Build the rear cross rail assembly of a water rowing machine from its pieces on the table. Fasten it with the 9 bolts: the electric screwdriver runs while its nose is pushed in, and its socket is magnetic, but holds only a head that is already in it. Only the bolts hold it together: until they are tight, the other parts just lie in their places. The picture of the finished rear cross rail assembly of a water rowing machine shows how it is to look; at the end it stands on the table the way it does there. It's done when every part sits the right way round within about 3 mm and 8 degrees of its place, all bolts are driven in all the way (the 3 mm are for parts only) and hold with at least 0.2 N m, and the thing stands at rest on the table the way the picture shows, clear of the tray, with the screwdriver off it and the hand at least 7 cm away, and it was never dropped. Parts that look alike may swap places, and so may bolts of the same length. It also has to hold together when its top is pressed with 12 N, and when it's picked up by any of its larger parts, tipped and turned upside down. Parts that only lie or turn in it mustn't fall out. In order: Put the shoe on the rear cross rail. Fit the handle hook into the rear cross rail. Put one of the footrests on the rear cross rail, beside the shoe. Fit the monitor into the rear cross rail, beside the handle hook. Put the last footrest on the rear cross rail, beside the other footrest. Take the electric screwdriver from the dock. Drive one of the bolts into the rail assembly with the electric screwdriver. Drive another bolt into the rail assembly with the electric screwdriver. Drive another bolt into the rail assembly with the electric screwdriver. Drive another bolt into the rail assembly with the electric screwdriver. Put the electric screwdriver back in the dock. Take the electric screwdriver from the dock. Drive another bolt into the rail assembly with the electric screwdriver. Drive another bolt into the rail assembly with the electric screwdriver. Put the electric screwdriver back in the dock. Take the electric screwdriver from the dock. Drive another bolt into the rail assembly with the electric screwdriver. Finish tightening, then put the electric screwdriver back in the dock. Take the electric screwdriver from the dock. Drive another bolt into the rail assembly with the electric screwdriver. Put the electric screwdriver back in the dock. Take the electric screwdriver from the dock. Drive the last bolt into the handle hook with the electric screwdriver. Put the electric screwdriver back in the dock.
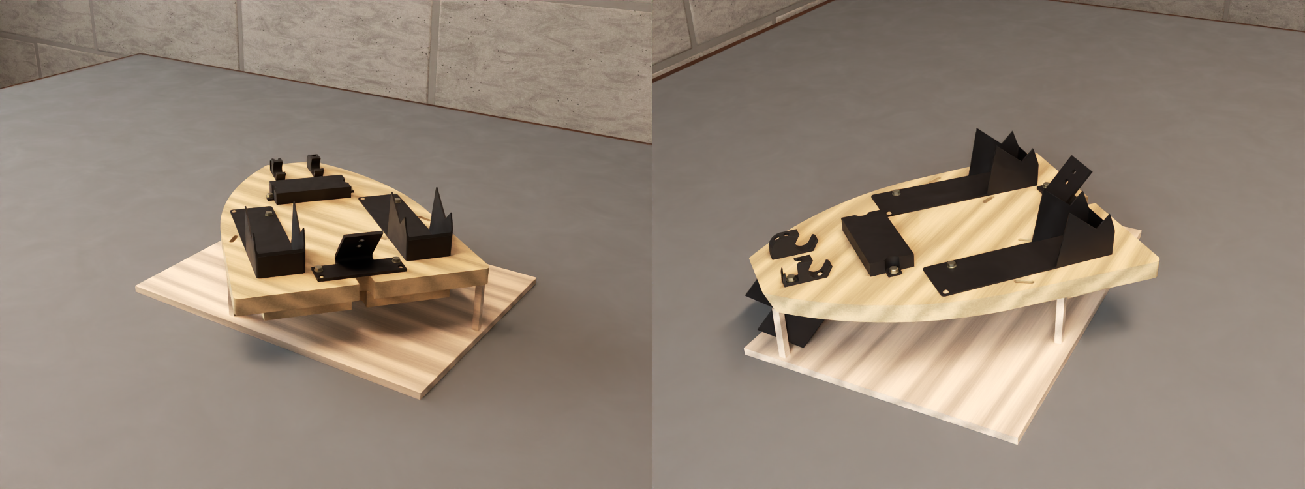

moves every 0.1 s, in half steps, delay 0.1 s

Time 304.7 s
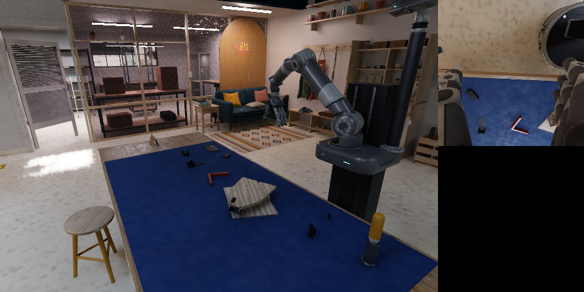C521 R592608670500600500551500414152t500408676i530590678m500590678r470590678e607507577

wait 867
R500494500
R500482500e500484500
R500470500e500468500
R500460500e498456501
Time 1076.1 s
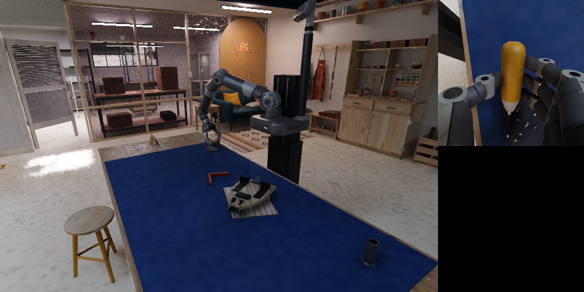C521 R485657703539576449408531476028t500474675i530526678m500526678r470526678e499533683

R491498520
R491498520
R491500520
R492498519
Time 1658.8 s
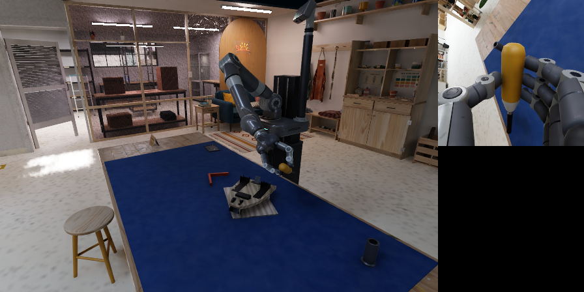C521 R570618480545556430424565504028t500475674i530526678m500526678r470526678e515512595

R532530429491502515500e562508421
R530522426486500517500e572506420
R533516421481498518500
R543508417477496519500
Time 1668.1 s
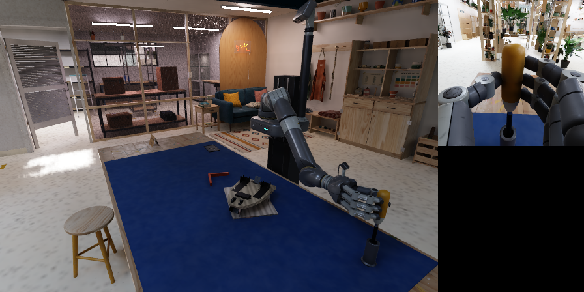C521 R631623420551498414414500449028t500475674i530526678m500526678r470526678e571554544

R503554497
R503556500
R500552503
R498540501
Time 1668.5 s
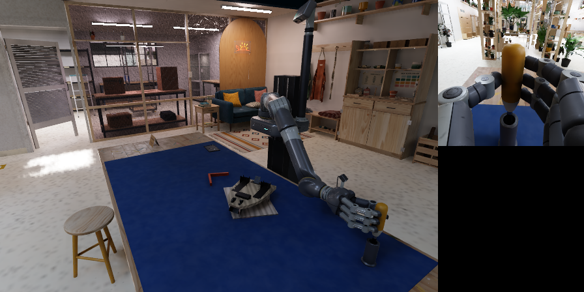C521 R631636420551498414414500449028t500475674i530526678m500526678r470526678e572565543

R501530502
R500522503
R500516503
R498508501
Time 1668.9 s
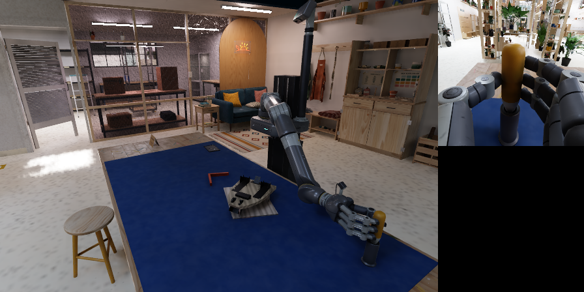C521 R631642420551498414414500449028t500475674i530526678m500526678r470526678e573570543

R500504503
R500502503
hold
R500498500
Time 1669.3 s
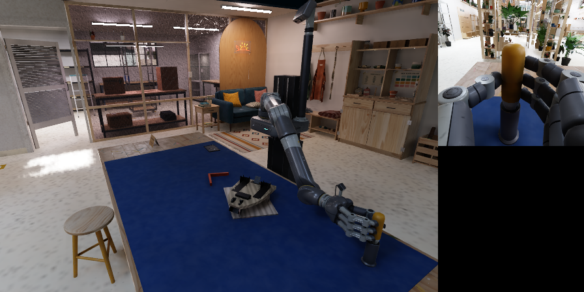C521 R631643420551497414414500449028t500475674i530526678m500526678r470526678e573571543

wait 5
Rt500520492i500488497m500490497r500488496
R500500500t500509497i500495499m500495499r500495499
Rt500499500i500501500m500501500r500501500
Rt500498500i500502500m500502500r500502500
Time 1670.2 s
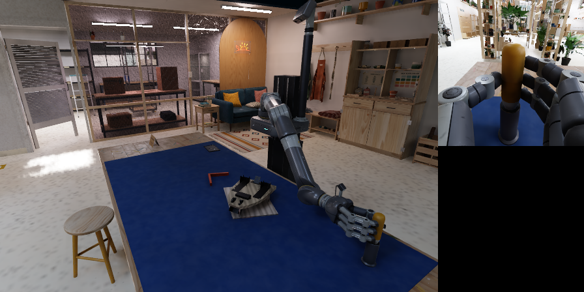C521 R631643420551497414414500449030t500474674i530527678m500527678r470527678e573571543

Rt500497500i500503500m500503500r500503500
hold
Rt500499500r500501500
Rt500494501i500505500m500505500r500505500
Rt500493501
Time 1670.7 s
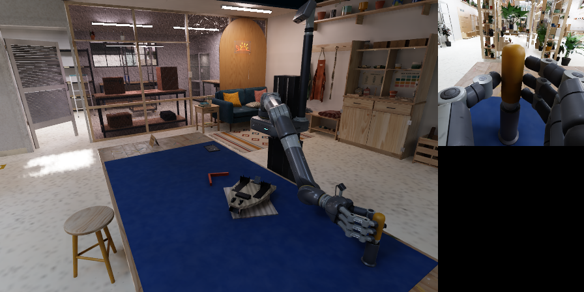C521 R631643420551497414414500449035t500471674i530530678m500529678r470529678e573571543

hold
Rt500496501m500502500
Rt500497501r500501500
hold
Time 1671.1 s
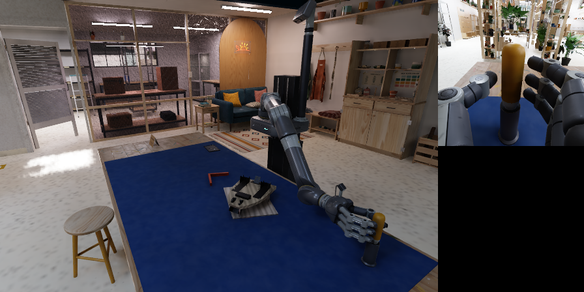C521 R631643420551497414414500449047t500464676i530534678m500534678r470534678e573571543

R500500500
R500502497497500500500
R500504497
hold
hold
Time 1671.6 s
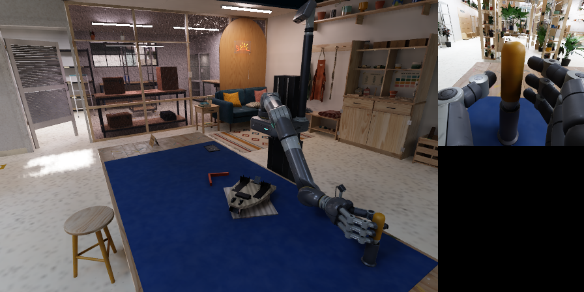C521 R631644420551496414414499449047t500464676i530534678m500534678r470534678e574573543

hold
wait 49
R500498500
R500498500503500500500t500502500i500498500m500498500r500498500
R500498500t500504499r500499500
